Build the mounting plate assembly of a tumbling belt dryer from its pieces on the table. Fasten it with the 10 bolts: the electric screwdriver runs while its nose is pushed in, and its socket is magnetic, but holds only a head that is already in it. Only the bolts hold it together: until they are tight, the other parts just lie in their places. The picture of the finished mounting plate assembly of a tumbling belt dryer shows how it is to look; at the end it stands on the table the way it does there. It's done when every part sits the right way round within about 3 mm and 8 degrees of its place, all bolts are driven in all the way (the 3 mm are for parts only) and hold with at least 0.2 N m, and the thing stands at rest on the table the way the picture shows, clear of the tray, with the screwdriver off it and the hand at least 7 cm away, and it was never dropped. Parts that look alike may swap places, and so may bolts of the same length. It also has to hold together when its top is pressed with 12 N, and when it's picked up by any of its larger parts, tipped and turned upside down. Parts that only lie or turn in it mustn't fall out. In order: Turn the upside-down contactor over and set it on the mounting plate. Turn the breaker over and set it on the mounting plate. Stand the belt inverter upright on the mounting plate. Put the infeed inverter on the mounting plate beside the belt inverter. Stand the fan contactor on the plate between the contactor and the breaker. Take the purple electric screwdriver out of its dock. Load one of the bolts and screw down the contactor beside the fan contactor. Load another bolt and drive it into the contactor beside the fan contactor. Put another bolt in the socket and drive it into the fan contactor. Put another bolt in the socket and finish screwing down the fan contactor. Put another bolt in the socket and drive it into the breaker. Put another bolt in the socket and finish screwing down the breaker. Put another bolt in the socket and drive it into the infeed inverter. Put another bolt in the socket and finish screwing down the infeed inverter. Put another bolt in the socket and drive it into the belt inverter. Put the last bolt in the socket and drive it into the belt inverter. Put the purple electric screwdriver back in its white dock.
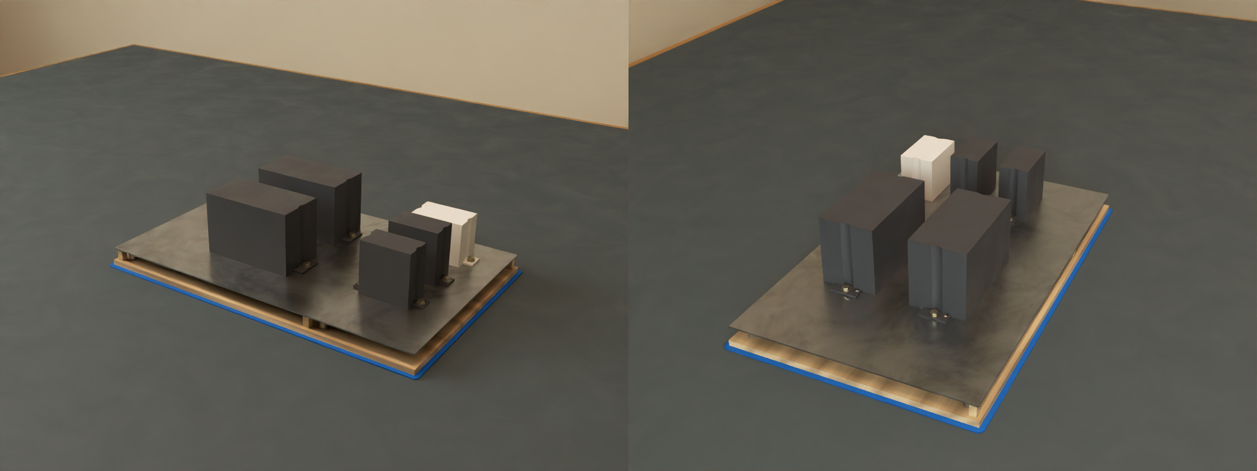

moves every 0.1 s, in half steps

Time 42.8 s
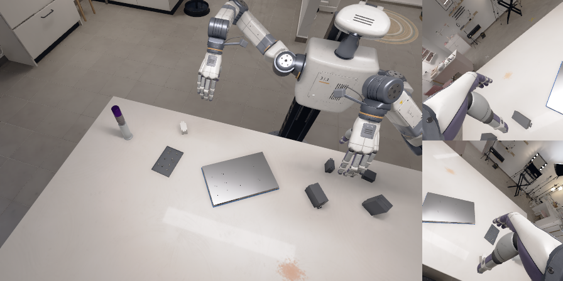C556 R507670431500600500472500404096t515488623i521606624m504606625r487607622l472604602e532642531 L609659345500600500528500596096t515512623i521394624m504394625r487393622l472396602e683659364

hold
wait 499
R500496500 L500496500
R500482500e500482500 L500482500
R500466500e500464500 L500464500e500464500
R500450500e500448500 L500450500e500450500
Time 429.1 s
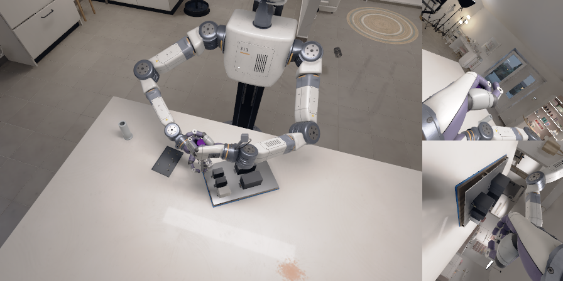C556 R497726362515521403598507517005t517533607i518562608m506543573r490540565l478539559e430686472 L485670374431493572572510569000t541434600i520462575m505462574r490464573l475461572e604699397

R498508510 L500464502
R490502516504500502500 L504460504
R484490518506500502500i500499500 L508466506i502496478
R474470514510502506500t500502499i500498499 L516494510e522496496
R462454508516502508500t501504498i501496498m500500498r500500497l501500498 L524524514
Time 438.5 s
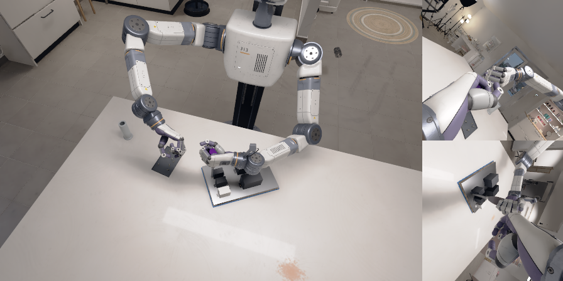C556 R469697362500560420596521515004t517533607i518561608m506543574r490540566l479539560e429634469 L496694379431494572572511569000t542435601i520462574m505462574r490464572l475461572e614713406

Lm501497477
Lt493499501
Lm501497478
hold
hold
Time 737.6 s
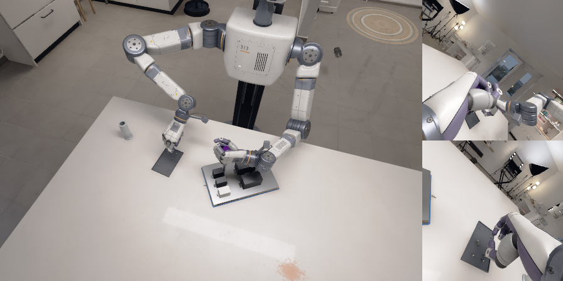C556 R463733397483598489454482413004t518534606i518561608m507543574r490540566l479539559e423658475 L509697385432495573571520568000t539435601i520464572m505465572r491470570l478469570e612728425

R470540514512554488500 L500506498i501493482l499491474
R472540514514554488500e514514468 Ll500491475
R472540514514552490500 Ll499491475
R474540512512548490500 Lt496496499l500490475
R478538512510540492500
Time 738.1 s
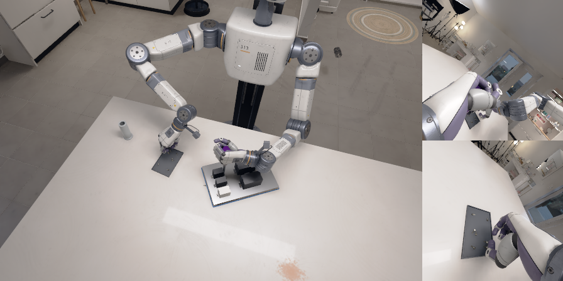C556 R456744402492599505419496442004t518534606i518561608m507543574r490540566l479539559e426663468 L509697385432495573571520568000t539435602i520464572m505465572r491470570l477469570e612727425

R482532508508528494500 L500506500
R488526506504518496500
R494516504502510498500 Lr499489476
R498510502 L502506498
hold
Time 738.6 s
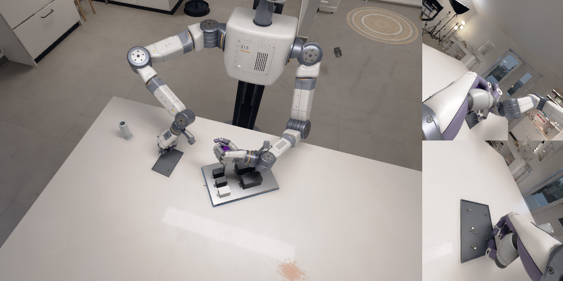C556 R454748403495599509412500452004t518534606i518561608m507543574r490540566l479539559e427666467 L509697385432495573571521568000t539435602i520464572m505465572r491470570l478469570e612727425

Lt495496498
L500506498m501494479
hold
Lt496496498
R500500500 L500506500
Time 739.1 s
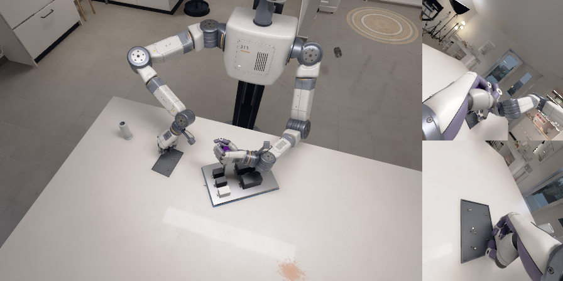C556 R454748403495599509413500451004t518534606i518561608m507543574r490540566l479539559e427666467 L509697385431495573570520568000t538435602i520464572m506465572r491470570l478469570e612727425

hold
L500508500
Lt496496498m500494479
hold
hold
hold
Lt496496498
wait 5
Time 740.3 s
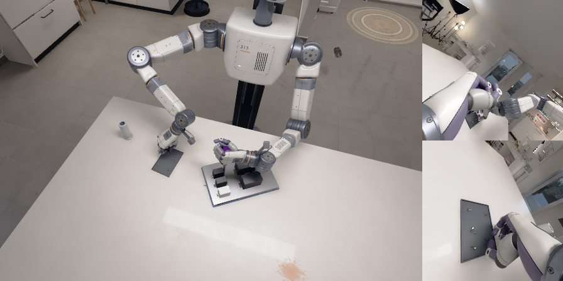C556 R454748403495599509413500451004t518534606i518561608m507543574r490540566l479539559e427666467 L509697385432495573571521568000t538435601i520464572m506465572r491470570l478469570e612727425

Le484512516
Re500494496
Lm499494479
hold
hold
hold
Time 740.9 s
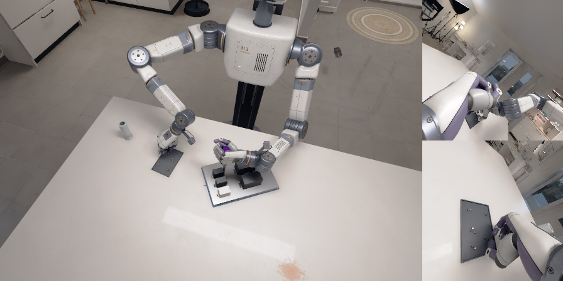C556 R454748403495599509413500451004t518534606i518561608m507543574r490540566l479539559e427665466 L509697385432495573571521568000t538435601i520464572m505465572r491470570l478469570e610729426

hold
Lt496497498
Lm500494479
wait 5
Lt496497500
hold
hold
hold
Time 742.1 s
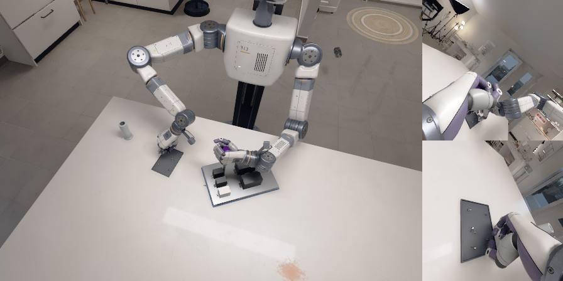C556 R454748403495599509413500451004t518534606i518561608m507543574r490540566l479539559e427665466 L509697385432495573571521568000t538435602i520464572m505465572r491470570l478469570e610729426

hold
hold
hold
hold
hold
Lt496496498m501494479
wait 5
Lm500494479
hold
Lt496496498
hold
Li501493481
hold
hold
hold
hold
Rt500498500i500501500
R500506498 L500504498e502496504
R500514498 Lm499494479e508494498
R500520498500498500500 L500500498e512492494
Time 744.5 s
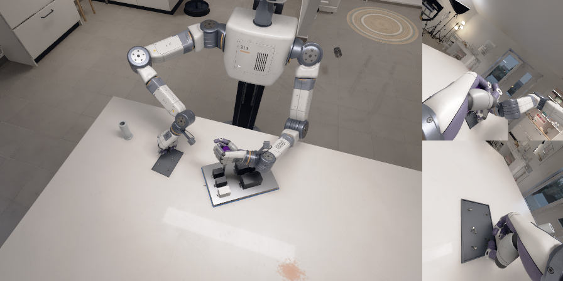C556 R454749403495599509413500451006t518532606i518562608m507543574r490540566l479539559e428665466 L509697385432495573571521568000t538435601i520464572m505465572r491470570l478469570e611728426

R500524498500496500500 L500496500e514494492
R500524498 L500492500
R500520500 L500488500
R498514500 L500478500
R498512502 L502466502m500494479
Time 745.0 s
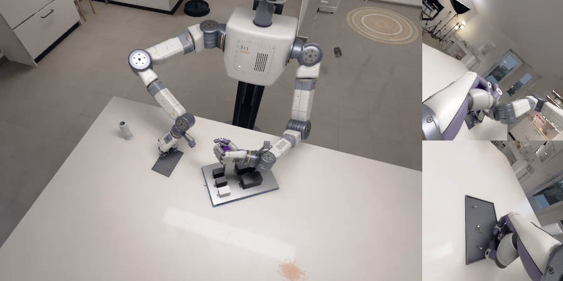C556 R454754402495599509414500450005t518532606i518562608m507543574r490540566l479539559e428667465 L509695384432494573570520568000t538435601i520464572m505465572r491470570l478469570e613727424

L502458504
L502448504
R498510502t500498502 L500438500
Ri499501500 L496432498e504476466
Rt500498503 L478438488
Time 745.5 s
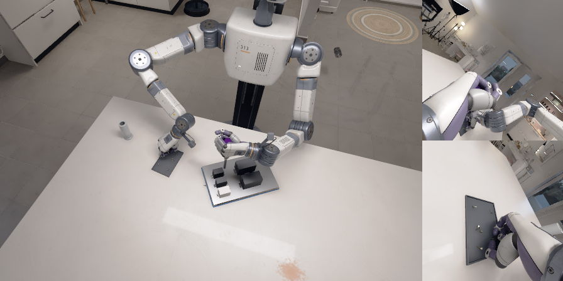C556 R454755402495599509414500450004t518533605i518561607m507543574r490540566l479539559e428668465 L510681385432493573570520568000t538435601i520464572m505465572r491470570l478469570e614724419

L456448479
Rt499497504i499501501 L434466473498500498500e459458453
Ri500500501 L422476469m501494479e453454453
Rt500496504 L420484467
L422486467
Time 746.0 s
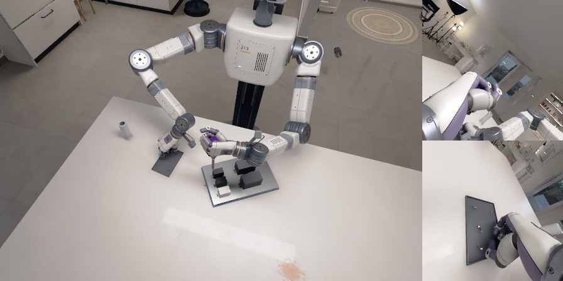C556 R454754402495599509414500450005t517533606i518562608m507543574r490540566l479539559e428668465 L495672379432494573571520568000t538435601i520464572m506465572r491470570l478469570e602714409

L436490473
Rt500496503 L456494483
Rt500495504 L478498492
Lm500494479
Rt500497502
